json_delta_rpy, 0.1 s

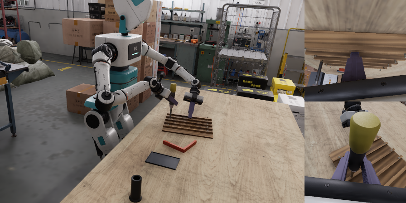R 430 -20 135, 41 68 -61, 86 -52 1, 30. L 531 54 27, 5 -74 -67, 96 23 -17, 0. Base. Camera 757 -1478 678, -29 89 -35, 94 33 7

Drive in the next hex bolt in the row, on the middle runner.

{"right": {"grip": 0.00}}
